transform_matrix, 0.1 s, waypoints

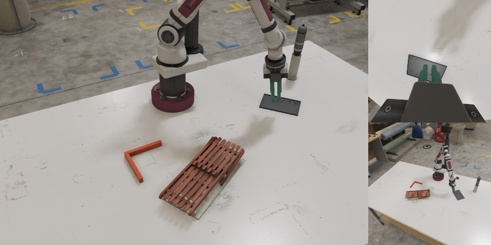R 247 304 77, 2 20 -98, -62 -77 -17, 10. Camera 1057 -483 827, -69 35 -63, 45 89 0
matrix: 0.787 -0.617 0.024 0.247 -0.609 -0.768 0.200 0.304 -0.105 -0.172 -0.980 0.077; gripper: 0.010

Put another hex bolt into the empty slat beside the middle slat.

matrix: 0.851 -0.526 0.009 0.228 -0.524 -0.845 0.103 0.345 -0.047 -0.093 -0.995 0.070
